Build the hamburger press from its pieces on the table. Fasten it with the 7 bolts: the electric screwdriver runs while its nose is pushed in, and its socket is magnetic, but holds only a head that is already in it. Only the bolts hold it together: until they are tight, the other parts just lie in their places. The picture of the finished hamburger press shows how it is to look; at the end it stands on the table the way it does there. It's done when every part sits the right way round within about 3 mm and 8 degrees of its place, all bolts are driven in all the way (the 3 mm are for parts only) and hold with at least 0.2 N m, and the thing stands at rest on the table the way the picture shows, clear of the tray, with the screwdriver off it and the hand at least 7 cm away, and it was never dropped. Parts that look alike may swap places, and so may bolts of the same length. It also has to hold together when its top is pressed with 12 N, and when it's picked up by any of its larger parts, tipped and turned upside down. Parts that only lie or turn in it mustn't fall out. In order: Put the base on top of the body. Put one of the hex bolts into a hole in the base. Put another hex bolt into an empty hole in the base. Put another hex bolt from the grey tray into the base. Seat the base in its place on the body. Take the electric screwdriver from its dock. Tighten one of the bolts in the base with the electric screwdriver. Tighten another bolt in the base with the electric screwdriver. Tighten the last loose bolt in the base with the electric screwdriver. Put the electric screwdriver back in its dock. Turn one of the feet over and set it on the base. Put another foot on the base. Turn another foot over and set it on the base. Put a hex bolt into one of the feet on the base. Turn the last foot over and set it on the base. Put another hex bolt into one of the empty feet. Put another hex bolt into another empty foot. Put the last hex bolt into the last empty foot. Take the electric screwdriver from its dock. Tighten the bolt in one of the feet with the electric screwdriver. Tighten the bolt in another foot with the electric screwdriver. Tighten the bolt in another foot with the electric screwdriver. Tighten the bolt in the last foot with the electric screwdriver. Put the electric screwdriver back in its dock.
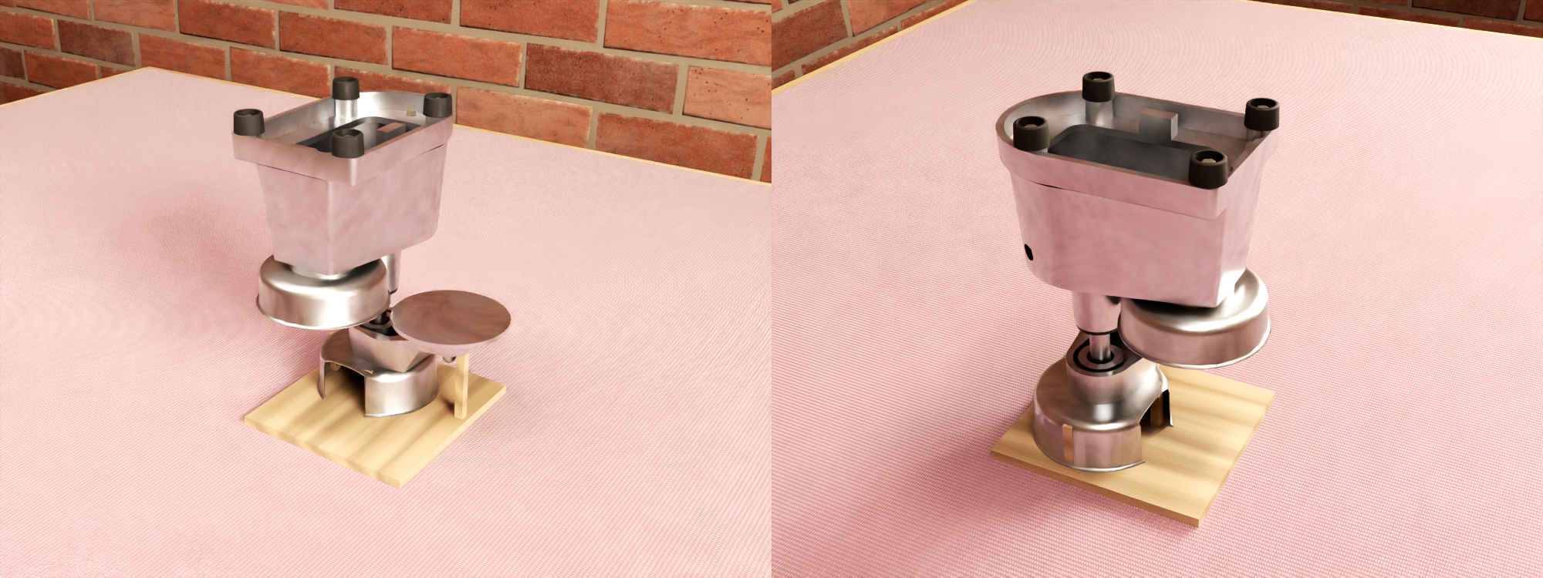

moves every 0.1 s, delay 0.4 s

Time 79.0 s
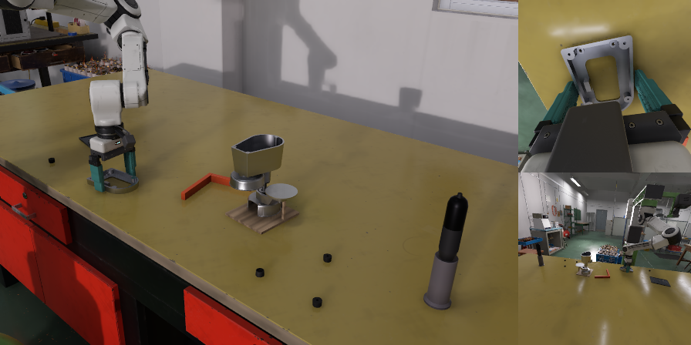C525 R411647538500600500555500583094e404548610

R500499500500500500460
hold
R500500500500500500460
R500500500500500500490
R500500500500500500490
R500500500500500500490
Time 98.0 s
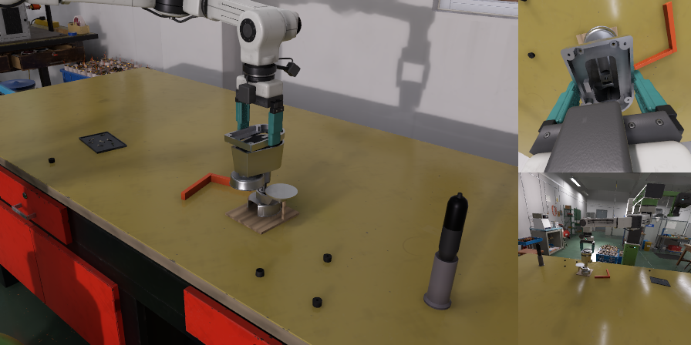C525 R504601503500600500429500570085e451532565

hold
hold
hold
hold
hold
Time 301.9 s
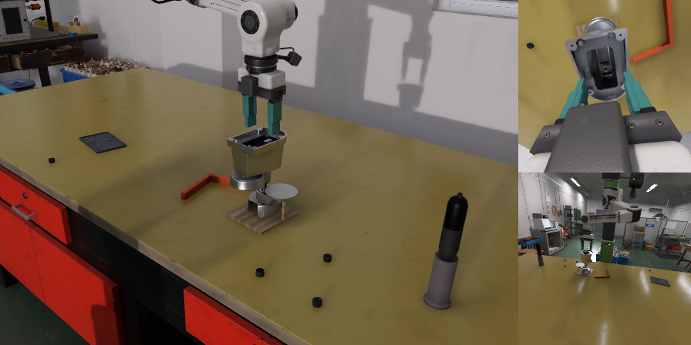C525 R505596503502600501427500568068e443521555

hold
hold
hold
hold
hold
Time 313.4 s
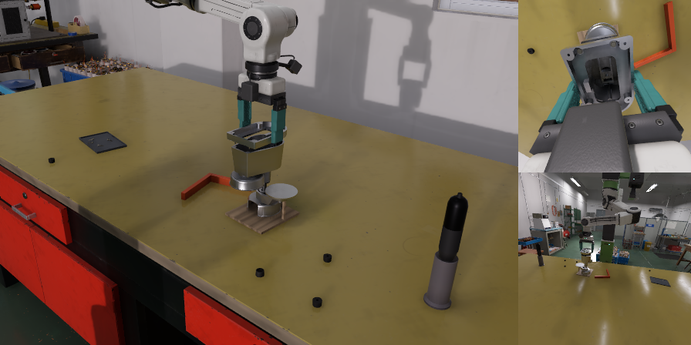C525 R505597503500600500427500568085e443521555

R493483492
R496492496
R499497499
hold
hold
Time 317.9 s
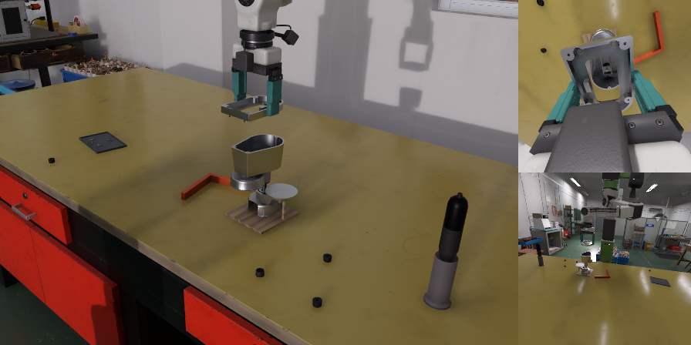C525 R502583500500600500427500568085e443514557

R499521500500501500500
R499514500
hold
R500501500
hold
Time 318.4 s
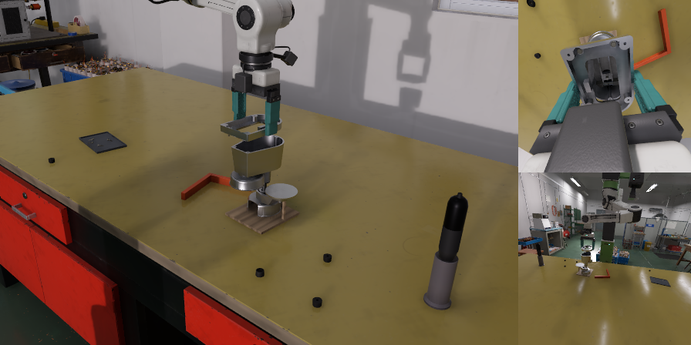C525 R502596501500600500429500570085e442521555

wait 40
R500499500500500500509
R502501502
R507503506
R508505507
R506505506
R502506503
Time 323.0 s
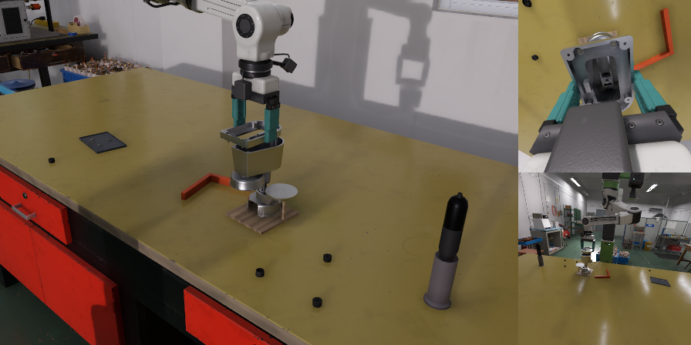C525 R502597501500600500429500570085e442522555

R500507501
R500506500
R500503500
R500502499
R500502499500500500514
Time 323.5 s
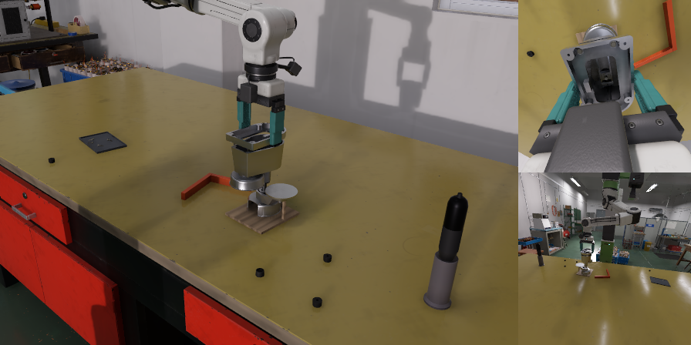C525 R505601504500600500429500570086e443523555

hold
hold
hold
hold
hold
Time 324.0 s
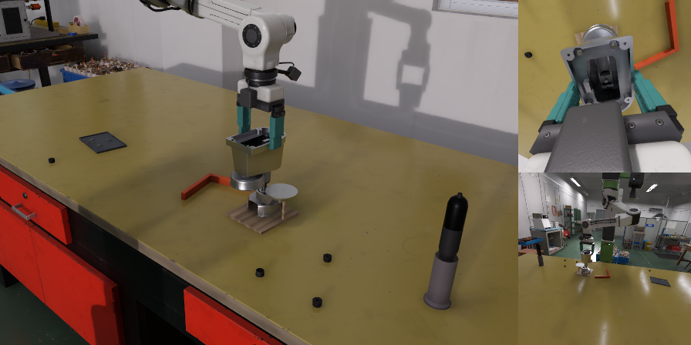C525 R505602503500600500429500570086e443524554

R500500500
hold
hold
hold
hold
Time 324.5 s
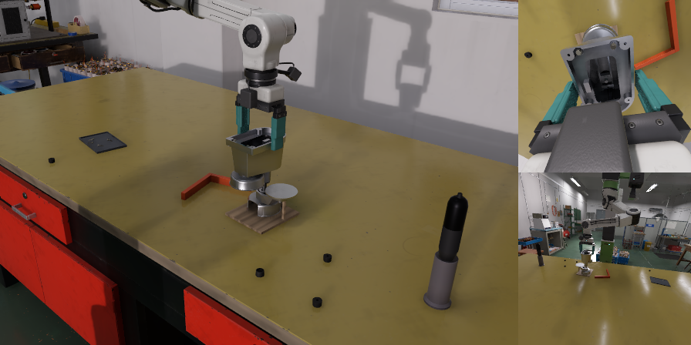C525 R505603503500600500429500570094e443524554

hold
hold
hold
hold
hold
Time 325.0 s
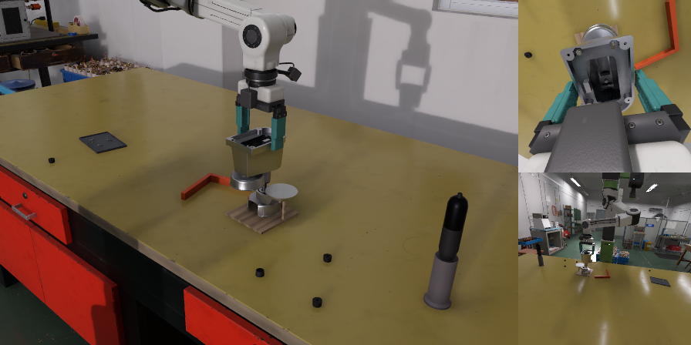C525 R505603503500600500429500570094e443524554

hold
hold
hold
hold
hold
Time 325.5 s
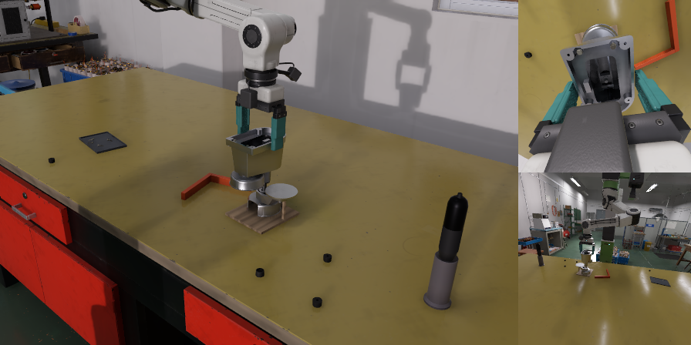C525 R505603503500600500429500570094e443524554

hold
hold
hold
hold
hold
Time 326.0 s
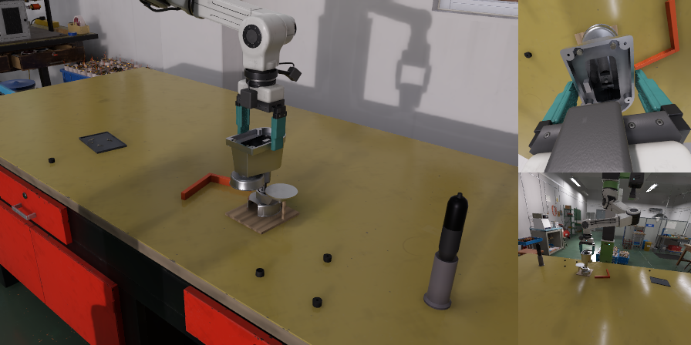C525 R505603503500600500429500570094e443524554

hold
hold
hold
hold
hold
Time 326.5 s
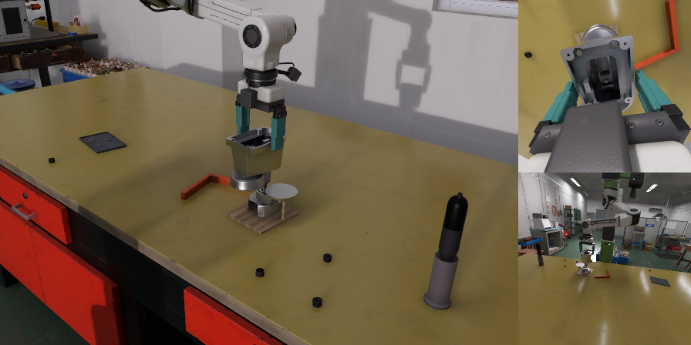C525 R505603503500600500429500570094e443524554

hold
hold
hold
hold
hold
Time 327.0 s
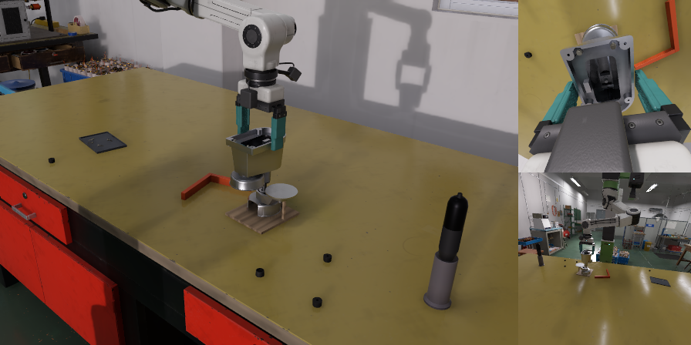C525 R505603503500600500429500570094e443524554

hold
hold
hold
hold
hold
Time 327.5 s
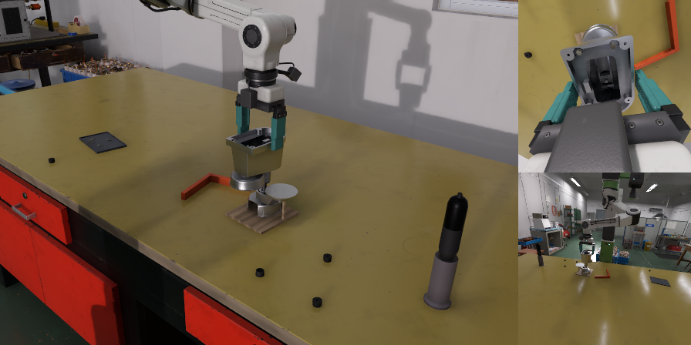C525 R505603503500600500429500570094e443524554

hold
hold
hold
hold
hold
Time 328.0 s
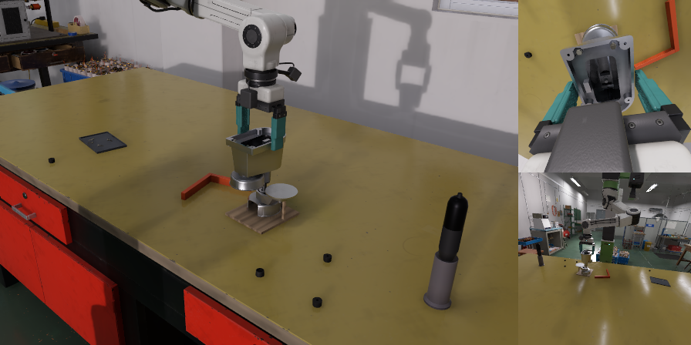C525 R505603503500600500429500570094e443524554

hold
hold
hold
hold
hold
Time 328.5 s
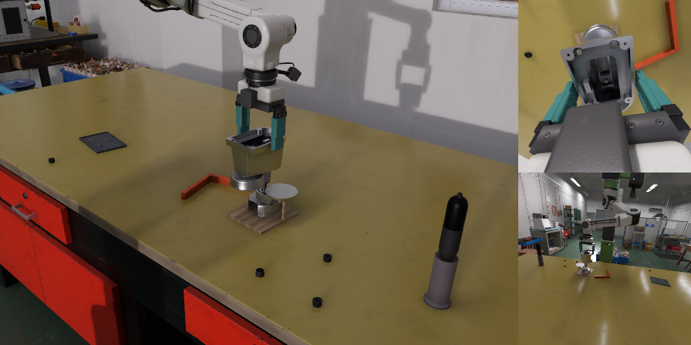C525 R505603503500600500429500570094e443524554

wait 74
R500499500
R500491500
R501480499500499500460
R513475491500492500460
R528476481500483500460
R538478474500478500500e547503489
R540479472500476500500
R540481470500476500462
R540484468500476500500
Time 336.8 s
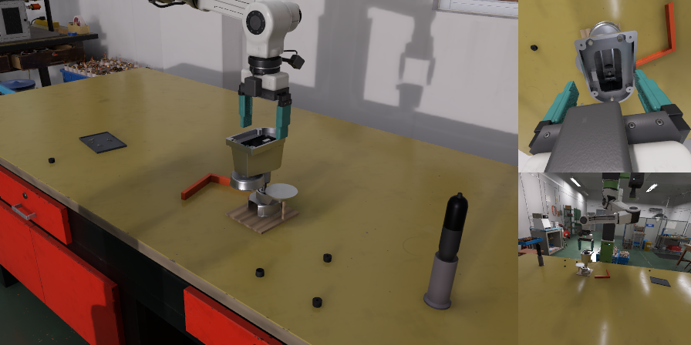C525 R510593500500600500421500561094e449523554

R539485467500475500500
R537487465500475499500
R537487465501476499500e545498472
R538488464500476500500
R539488464500475500500
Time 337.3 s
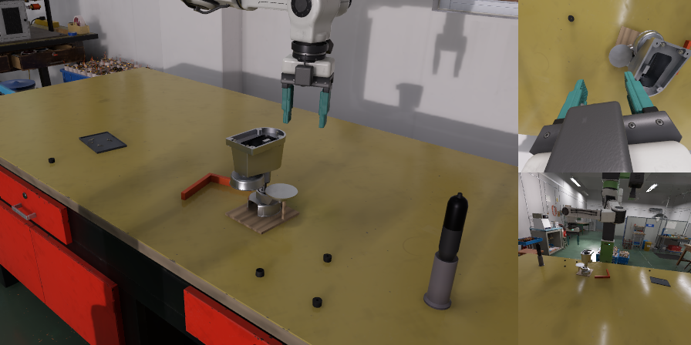C525 R532584483499600500402499520054e475525543

R537490463500475499500
R537493462500475499500e536495462
R536497460500475500500
R536501459500476499500
R535505459500476499500
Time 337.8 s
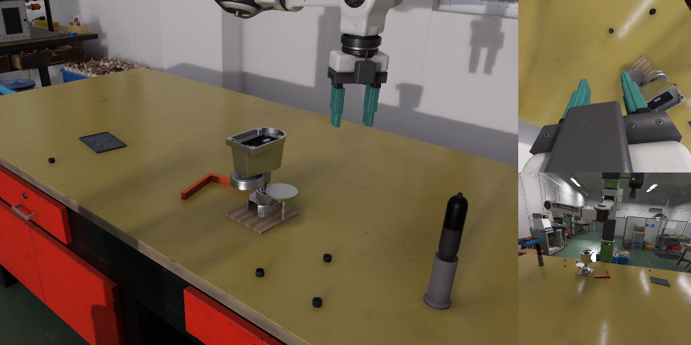C525 R552578464499600501403500475052e498524526

R534507460500476499500e525496453
R534506459500476499500
R534506460500476499500
R532507462500477499500
R524509471500483499500
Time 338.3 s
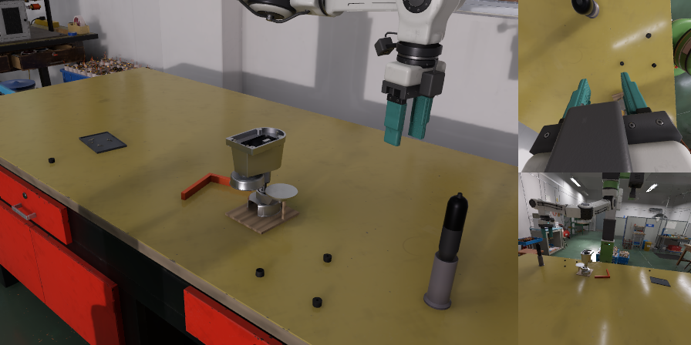C525 R570579442499600500424499435052e514523502

R515510483500489499500
R508509494
R503504498500498499500
R501500500
hold
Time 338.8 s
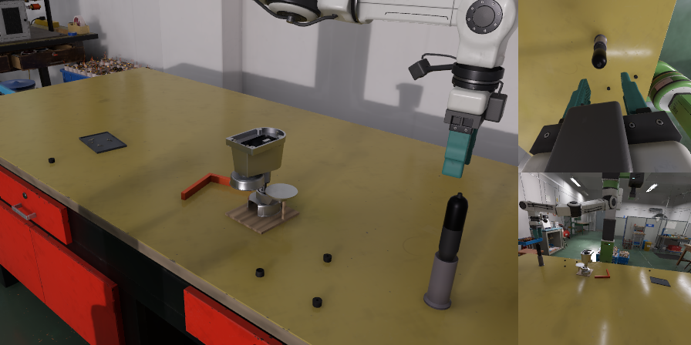C525 R584583425499600500451500413052e521521478

hold
hold
hold
hold
hold
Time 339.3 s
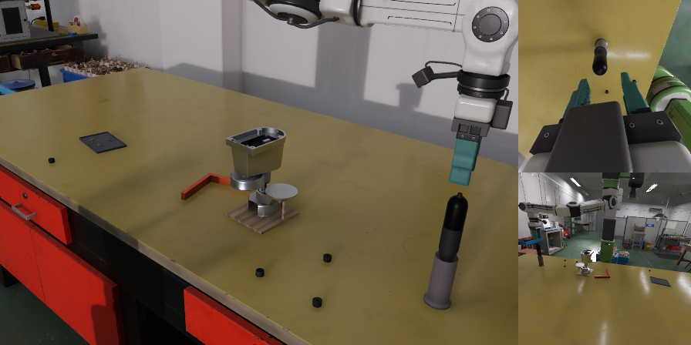C525 R585584425499600500452500412052e521521477

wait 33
R502506501
R504516504
R504525504
R503530504
R501533502
R501534500
R500531500
R500526500
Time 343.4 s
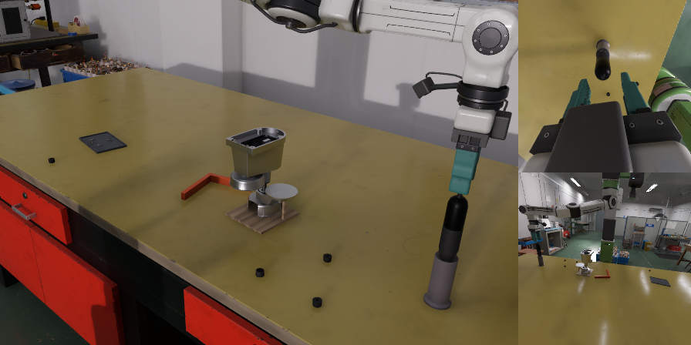C525 R586592426499600500452500412052e520524474

R500522500
R500519500
R499512499
R499505500
hold
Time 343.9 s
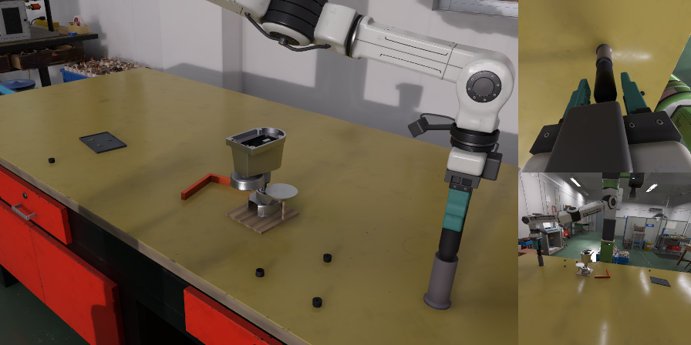C525 R586608427499600500452500412052e518530468

R500500500500500500460
R500500500500500500460
R500499500500500500460
hold
R500500500500500500460
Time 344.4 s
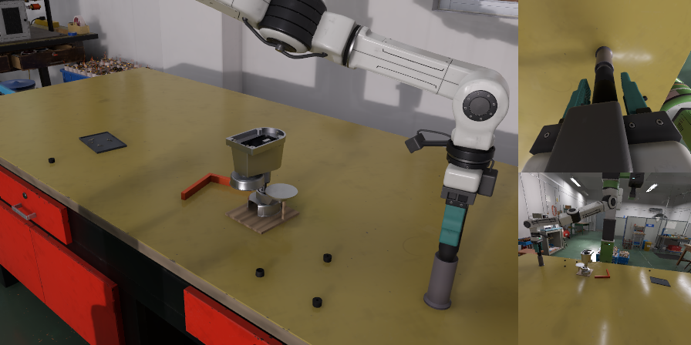C525 R586612427499600500452500412052e518531467

R500500500500500500463
hold
hold
hold
hold
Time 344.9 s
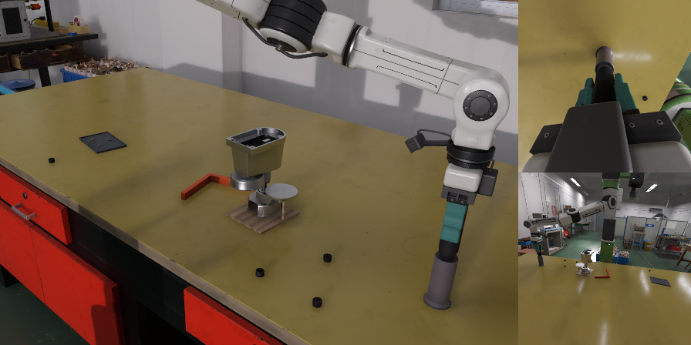C525 R586612427499600500452500412032e518531467

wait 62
R500495500
R500484500e503493511
R501472500
R501466501
R501465500
R500465500
R500465500
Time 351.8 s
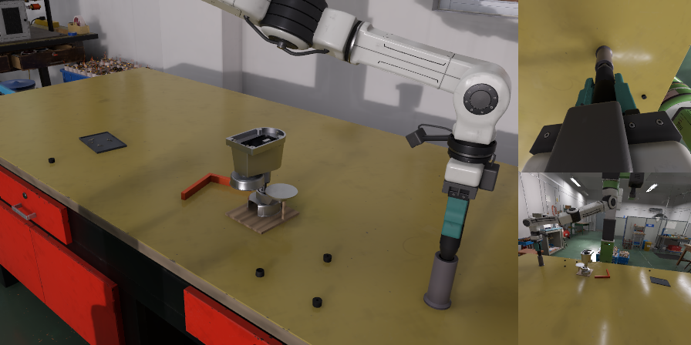C525 R586606427500600500452500412032e519529470

R500466500
R496467504500501500500
R486471512500503500500e498492529
R475475522500505500500
R465483528500506500500
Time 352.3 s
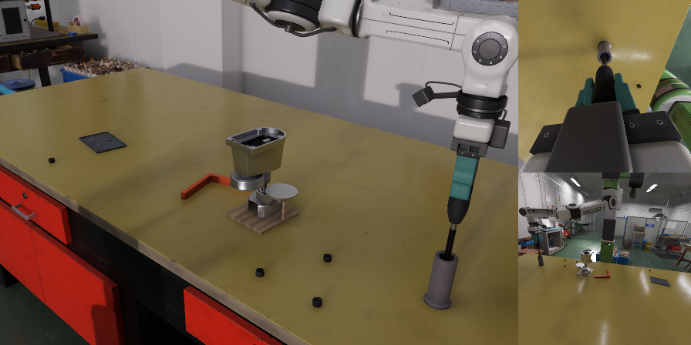C525 R587589427500600500452500412032e521522476

R461488532500507501500
R461490533500507501500e480506548
R463489533500507501500
R462489534500507501500
R462488534500507501500
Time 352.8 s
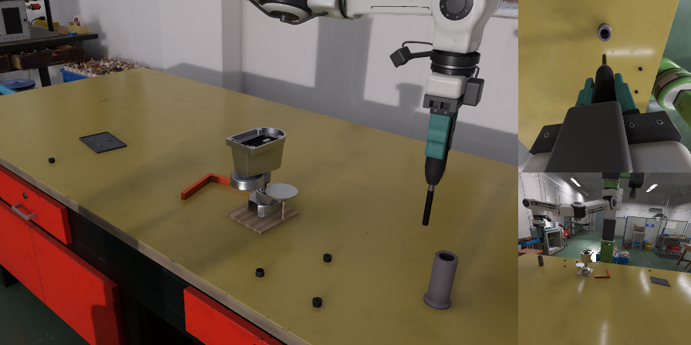C525 R573577438500600500444501417032e515523498

R462488534500507501500e472498539
R463488533500508501500e473485541
R463489534500508501500e471484540
R463490535500507501500
R463489535500507500500e463494534
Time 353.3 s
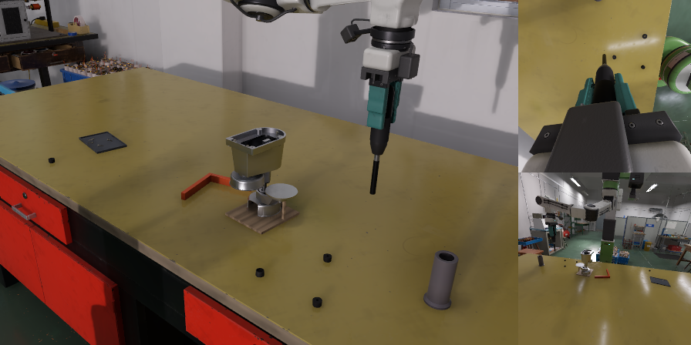C525 R554572456500600500434500425032e502524520

R462489534500507500500e462482535
R462489534500507501500e460478534
R462489534500508501500
R462488533500508501500
R463488532500507500500e453492523
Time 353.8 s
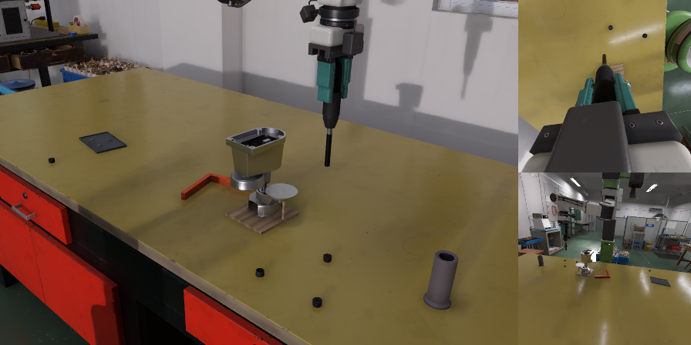C525 R534566475501600501425501434032e485517540

R464488532500507500500
R468493528500506501500
R478501518500504501500
R489506509
R496503503500501500500
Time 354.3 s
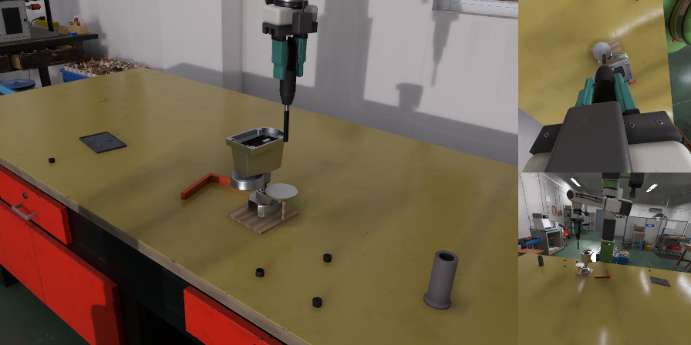C525 R514561493500600501417501445032e460512554

R499500501
hold
hold
hold
hold
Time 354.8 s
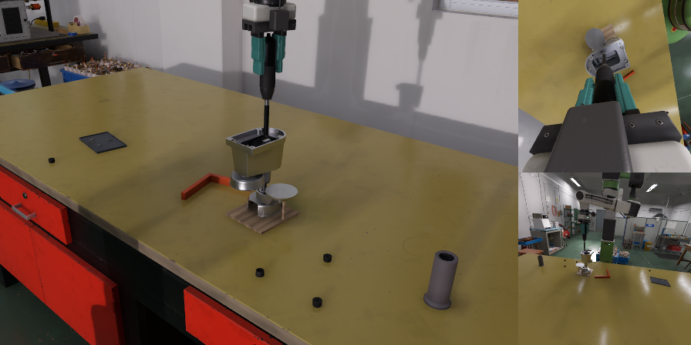C525 R508562498500600501414500448032e451513556

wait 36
R501501500
R501506500
R501507500
R500505500
R500502500
R500501500
R500501500
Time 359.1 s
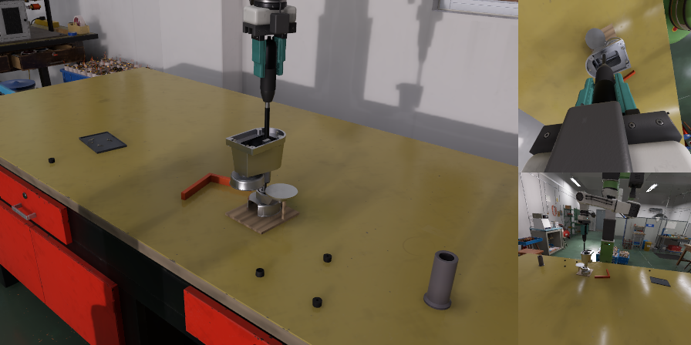C525 R509564498500600501414500448032e451514556

hold
hold
hold
hold
hold
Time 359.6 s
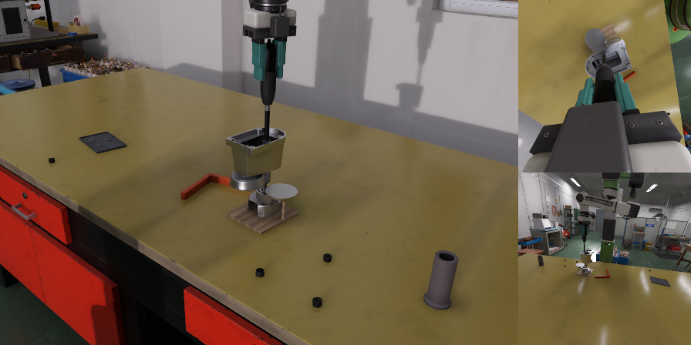C525 R509565498500600501414500448032e451515556

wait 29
R500500500
R500499500
hold
hold
hold
hold
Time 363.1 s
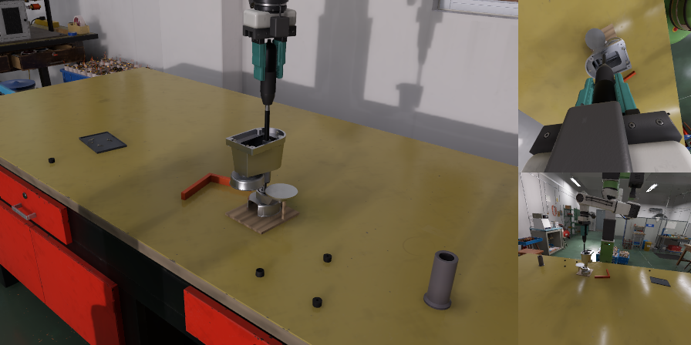C525 R509565498500600501414500448032e451515556

hold
hold
hold
hold
hold
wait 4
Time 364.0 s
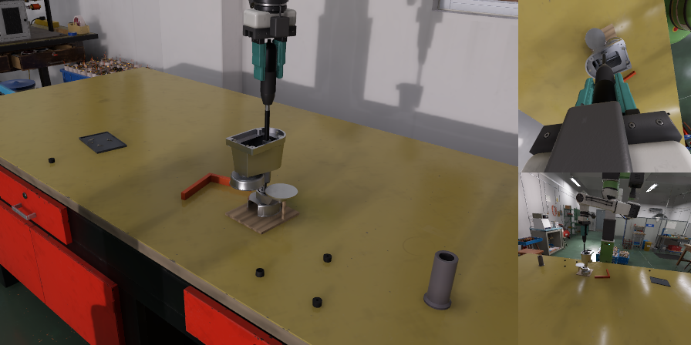C525 R509565498500600501414500448032e451515556

hold
hold
hold
hold
hold
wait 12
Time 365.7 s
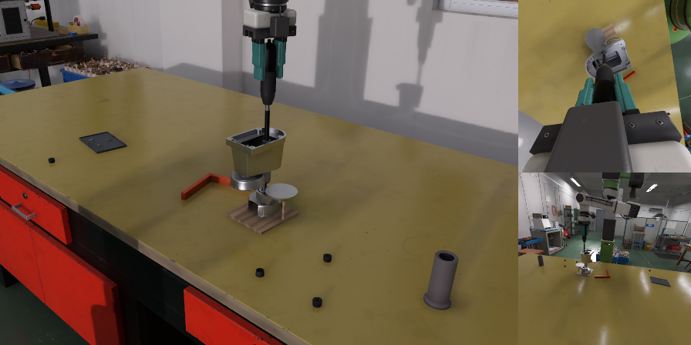C525 R509565498500600501414500448032e451515556

hold
hold
hold
hold
R500500500
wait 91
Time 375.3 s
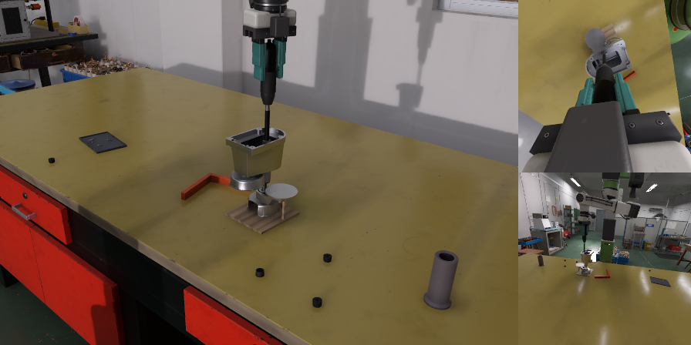C525 R509565498500600501414500448032e450515556

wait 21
R499497498
R496490496
R491486490
R483489481e503495500
R480496478
R483500481e505496500
R489501488e504493502
R495499494499500500500
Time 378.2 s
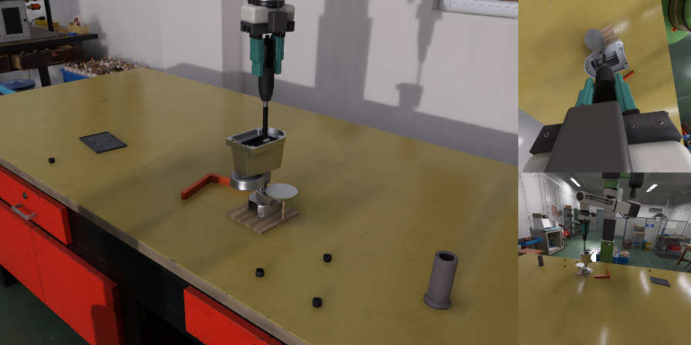C525 R506562495500600501414500448032e452513556

R499498498
hold
hold
hold
hold
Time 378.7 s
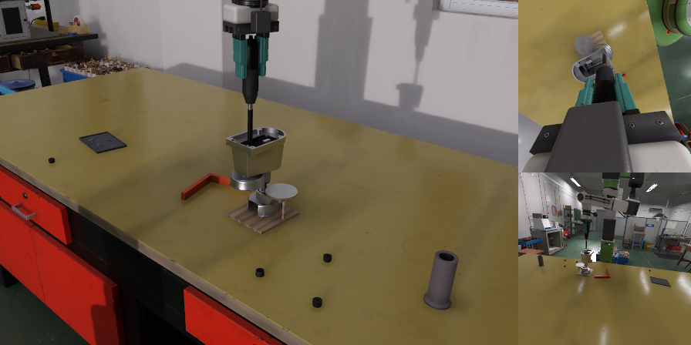C525 R500561488500600500415500448032e453512556

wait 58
R499501501
R497504503
R496505503
R497504503
R498503502
hold
R500500500
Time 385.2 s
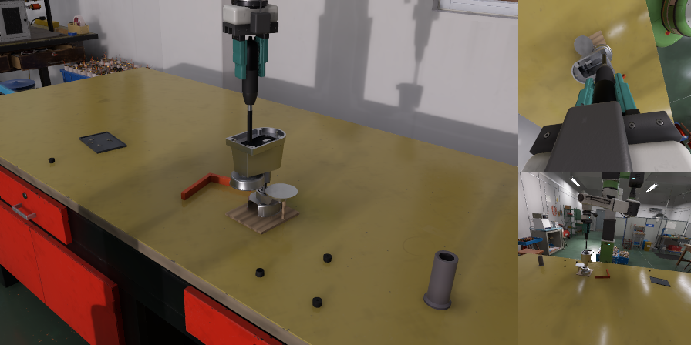C525 R499563489500600500414500448032e451513556

hold
hold
hold
hold
hold
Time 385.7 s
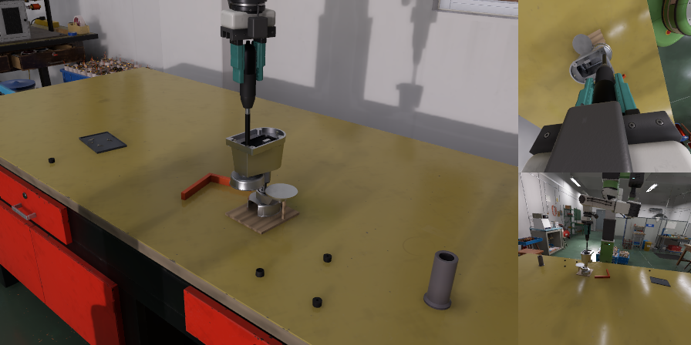C525 R498564490500600500414500448032e450513556

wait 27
R499500499
R499502499
hold
hold
R500500500500503500500
R500500500500508500500
R500500500500513500500
R500500500500517500500
R500500500500522500500
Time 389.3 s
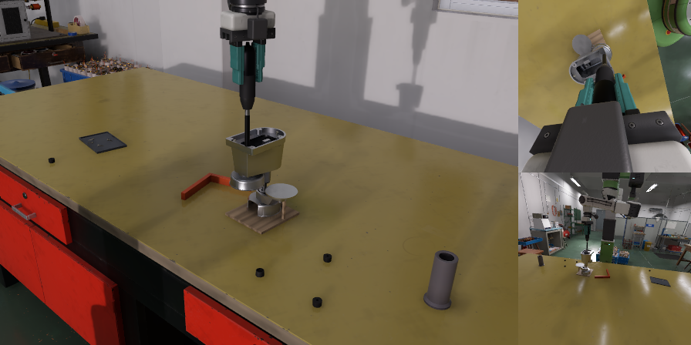C525 R498565490500600500414500449032e450514556

R501500500500527500500
R501500500500529500500e504490502
R501499500500529500500
R501499500500526500500
R500499499500522500500
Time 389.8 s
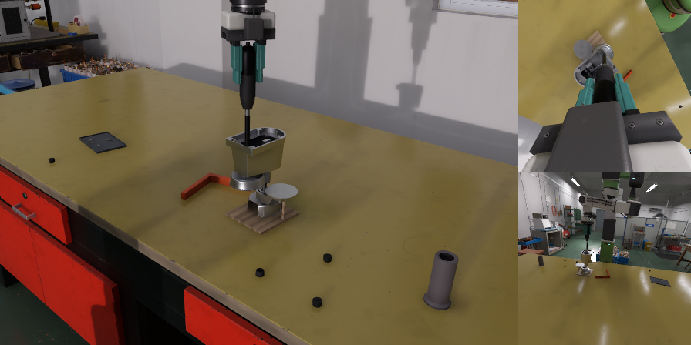C525 R498565490500600500403500477032e450511556

R500499499500517500500
R500499500500512499500
R500499500500507499500
hold
hold
